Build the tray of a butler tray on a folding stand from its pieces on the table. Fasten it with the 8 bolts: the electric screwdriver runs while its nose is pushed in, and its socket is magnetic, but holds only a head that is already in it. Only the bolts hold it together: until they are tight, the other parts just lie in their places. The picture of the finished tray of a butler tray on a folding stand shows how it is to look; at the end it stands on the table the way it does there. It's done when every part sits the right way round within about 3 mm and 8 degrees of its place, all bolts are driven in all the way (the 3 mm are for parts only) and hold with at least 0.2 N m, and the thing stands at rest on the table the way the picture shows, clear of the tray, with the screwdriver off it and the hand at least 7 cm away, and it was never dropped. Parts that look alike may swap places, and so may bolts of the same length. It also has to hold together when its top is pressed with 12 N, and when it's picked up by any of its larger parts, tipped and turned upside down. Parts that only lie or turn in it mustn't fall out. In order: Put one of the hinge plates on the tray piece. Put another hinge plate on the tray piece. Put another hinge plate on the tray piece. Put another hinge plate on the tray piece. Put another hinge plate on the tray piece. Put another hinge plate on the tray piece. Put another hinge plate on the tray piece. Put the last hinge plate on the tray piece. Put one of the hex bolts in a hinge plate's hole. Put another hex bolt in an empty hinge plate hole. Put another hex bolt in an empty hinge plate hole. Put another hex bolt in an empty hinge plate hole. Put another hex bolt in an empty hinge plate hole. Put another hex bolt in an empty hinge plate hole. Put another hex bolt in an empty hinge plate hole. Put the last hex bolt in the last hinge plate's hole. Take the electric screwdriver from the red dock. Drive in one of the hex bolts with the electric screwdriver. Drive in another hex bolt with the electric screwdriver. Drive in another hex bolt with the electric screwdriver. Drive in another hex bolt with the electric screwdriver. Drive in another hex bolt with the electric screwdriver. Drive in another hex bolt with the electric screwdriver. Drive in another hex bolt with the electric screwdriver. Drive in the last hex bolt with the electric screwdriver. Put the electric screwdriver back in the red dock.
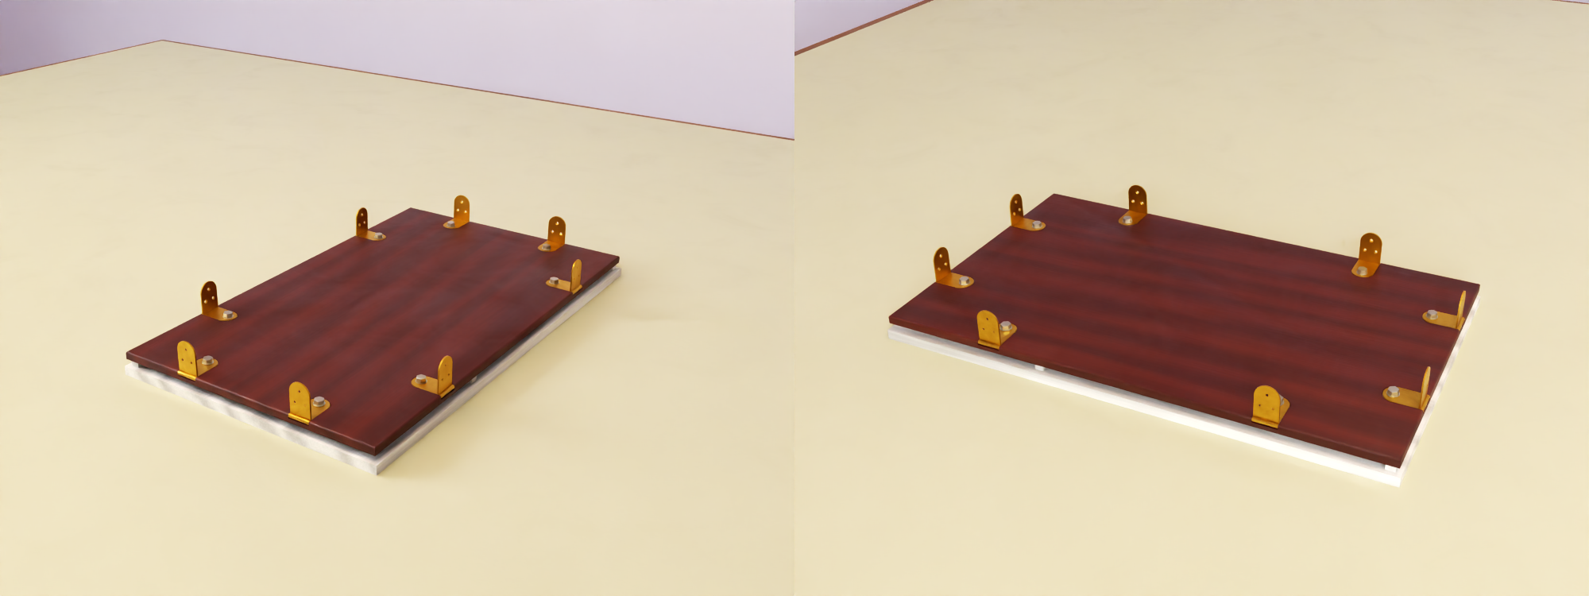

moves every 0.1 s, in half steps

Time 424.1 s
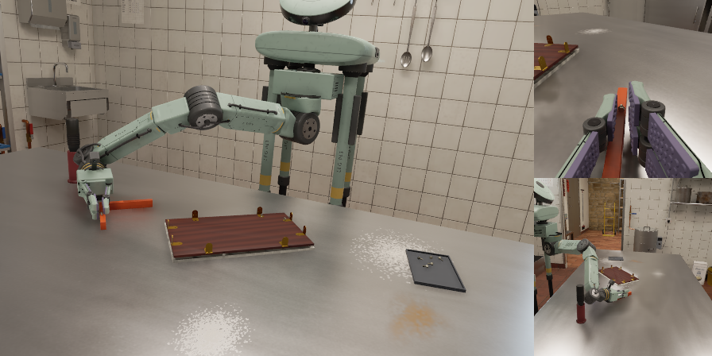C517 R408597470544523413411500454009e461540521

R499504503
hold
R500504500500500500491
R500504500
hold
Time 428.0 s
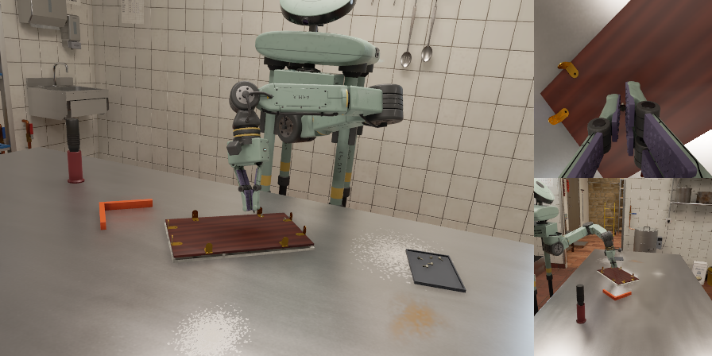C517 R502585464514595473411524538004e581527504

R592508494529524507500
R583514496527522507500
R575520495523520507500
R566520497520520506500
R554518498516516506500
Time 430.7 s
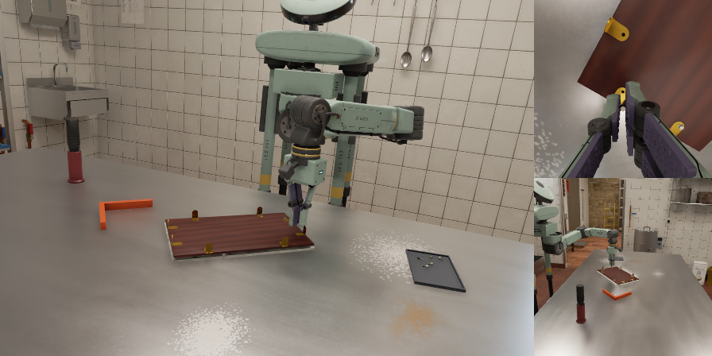C517 R527592461502600499423502563004e598539516

R492520493
R499520498
R500514500
R500510500
hold
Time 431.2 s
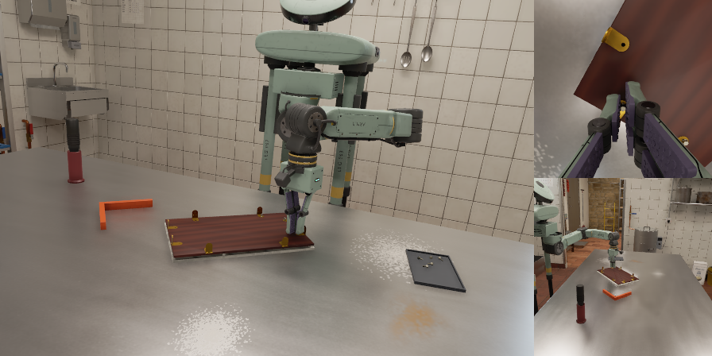C517 R526595460502600498423503563004e597540515

R500506500
hold
hold
hold
hold
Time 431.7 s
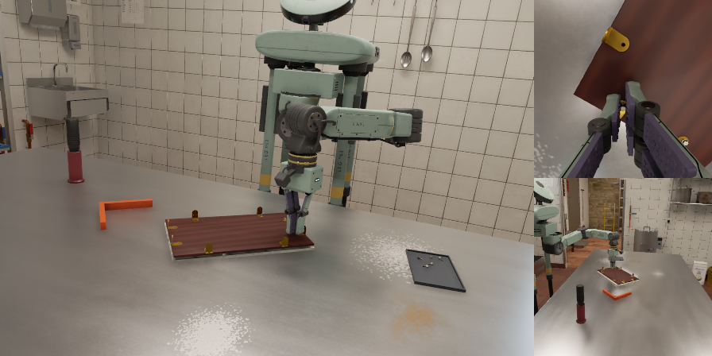C517 R526595460502600498423503563004e597540515

hold
hold
hold
hold
hold
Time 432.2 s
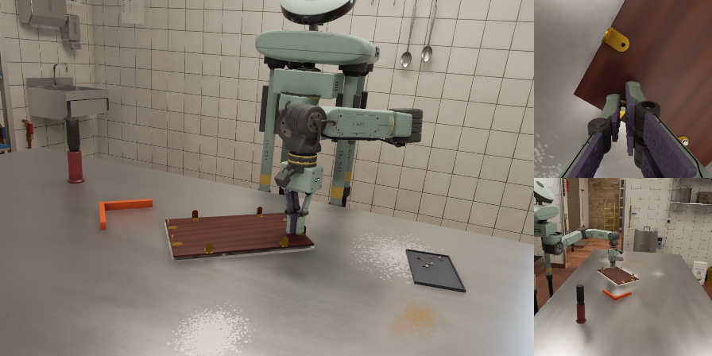C517 R526595460502600498423503563004e597540515

hold
hold
hold
hold
R499502498
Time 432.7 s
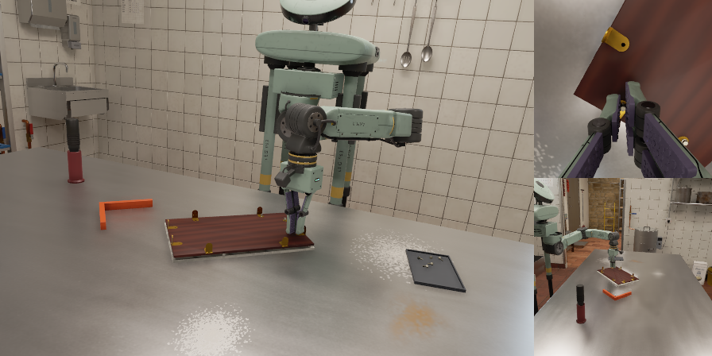C517 R526595460502600498423503563004e597540515

R499500498
R500500500505500496500
R500500500506500493500
R498500501504500494500
hold
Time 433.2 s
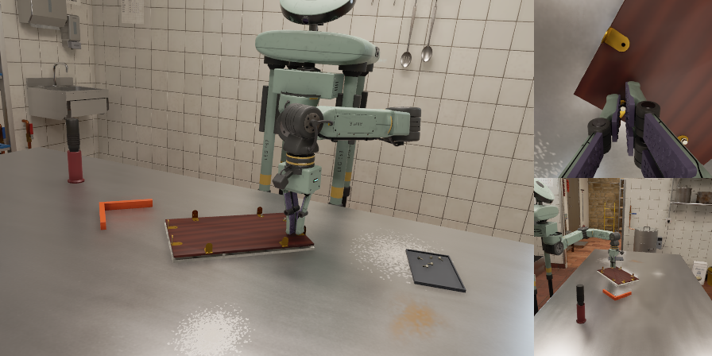C517 R526595460506600501423503563004e595539513

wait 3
R500502500
hold
R500502500
R500502500
hold
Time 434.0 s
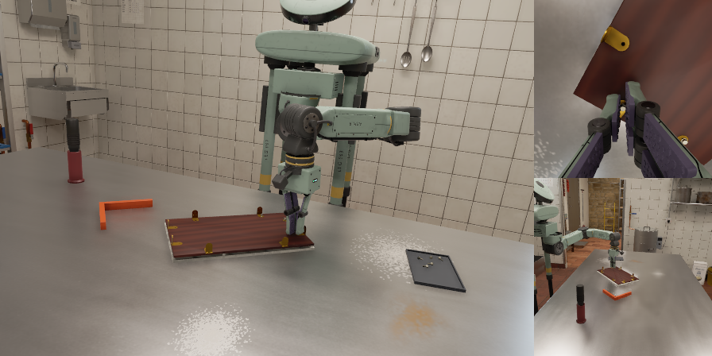C517 R526596460506600501423504563004e595539513

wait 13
R500502500
hold
R502502499
R502502499
R500502500
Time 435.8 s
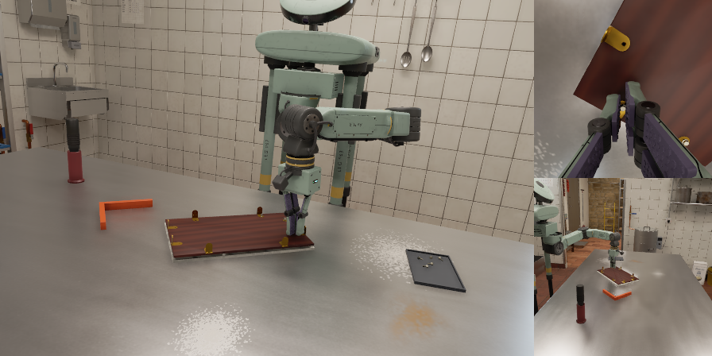C517 R526596460506600501423504563004e596539513

R500502500
R500502500
hold
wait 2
R498502501
hold
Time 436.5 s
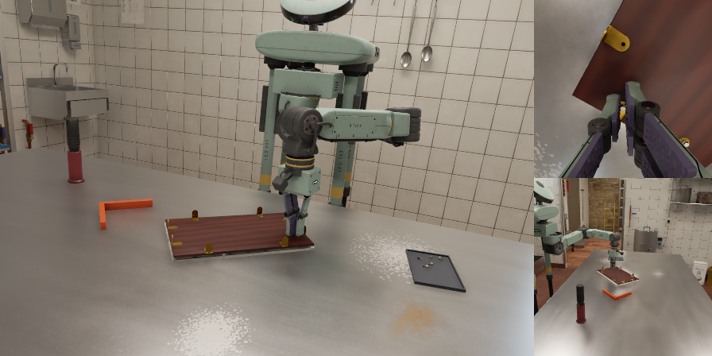C517 R526596460506600501423504563004e595540513

R500502500
hold
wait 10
R500502500502500499514
R500502500502500499506
hold
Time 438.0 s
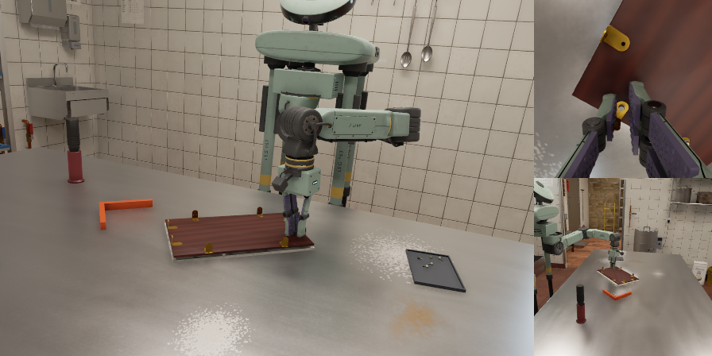C517 R526597460506600502423503563012e595539512

hold
hold
hold
hold
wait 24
R498498501
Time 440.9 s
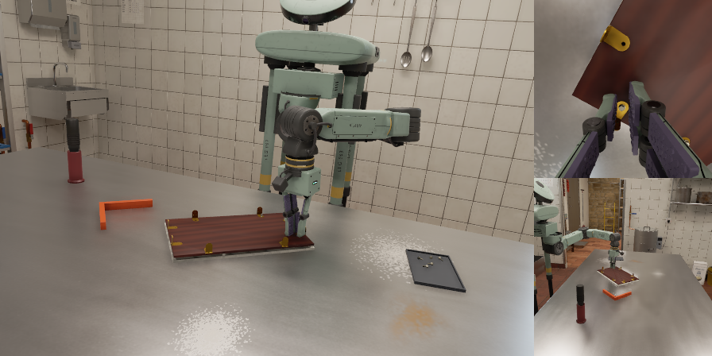C517 R526597460506600502423503563012e595540512

R498488501
R500476500
R506462499500502500500
R518454496500508500500
R541456488500520500500
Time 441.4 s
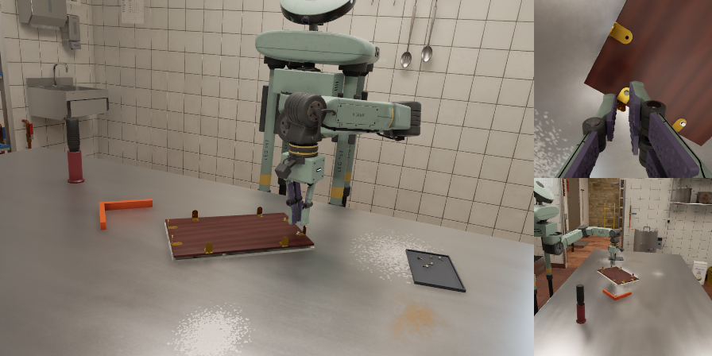C517 R528588460506600502426503567012e595536513

R561464479501530502500
R573476478502534504500e526492534
R579486480501536502500e526480539
R583490480501538502500
R582494478501538502503
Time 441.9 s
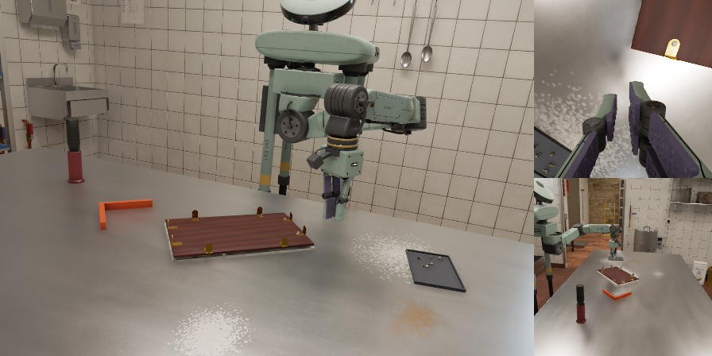C517 R549583454504600501451501587012e602533522

R584500478501536502500
R584502478501536502500
R585502479501536502495
R583500480500536500500
R585496479500538500500
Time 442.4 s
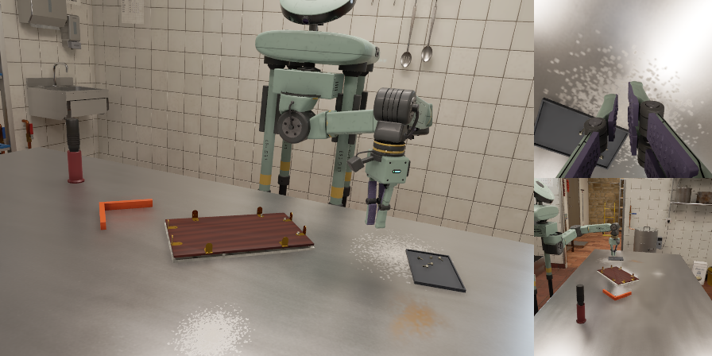C517 R571583448503600501482500598011e607537528

R585496479501538502500
R582504477501536502500
R577514476500536500500
R571522477498536501500
R568528476498536501500
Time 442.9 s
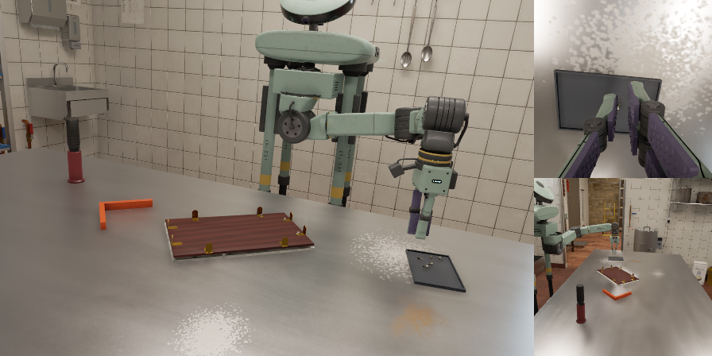C517 R592586442500600500516500599011e609540530

R561532479498534501500
R550534484500530500500
R538532487500524500500
R525524491497516499500
R512512497
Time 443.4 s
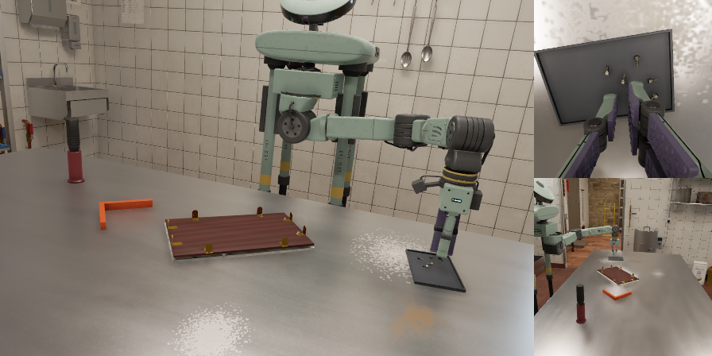C517 R603593439500600500537500593011e609545528

hold
R499500498500500500500
hold
hold
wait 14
R498502501500500500504
